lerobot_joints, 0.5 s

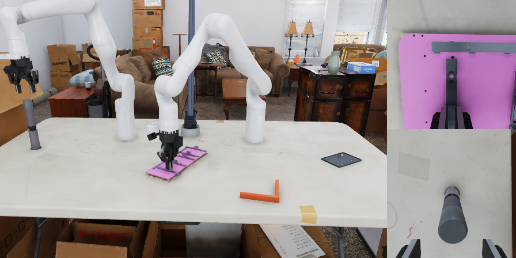R joints -24 27 65 90 -25 79 86, 230 -725 286, 0 1 -100, -11 -99 -1, 61. L joints 41 50 -4 81 4 50 71, 466 -55 49, 0 -1 -100, -89 46 0, 7. Camera 1581 91 585, -94 -4 -33, -5 100 0
{"right_j1.pos": -24.5, "right_j2.pos": 27.0, "right_j3.pos": 64.9, "right_j4.pos": 90.0, "right_j5.pos": -24.6, "right_j6.pos": 79.1, "right_j7.pos": 85.6, "right_grip.pos": 71, "left_j1.pos": 40.9, "left_j2.pos": 49.6, "left_j3.pos": -4.1, "left_j4.pos": 80.6, "left_j5.pos": 3.6, "left_j6.pos": 49.8, "left_j7.pos": 71.3, "left_grip.pos": 8}

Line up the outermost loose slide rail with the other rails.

{"right_j1.pos": -24.5, "right_j2.pos": 27.0, "right_j3.pos": 64.9, "right_j4.pos": 90.0, "right_j5.pos": -24.6, "right_j6.pos": 79.1, "right_j7.pos": 85.6, "right_grip.pos": 71, "left_j1.pos": 42.3, "left_j2.pos": 49.0, "left_j3.pos": -4.5, "left_j4.pos": 79.2, "left_j5.pos": 3.8, "left_j6.pos": 51.9, "left_j7.pos": 70.5, "left_grip.pos": 0}
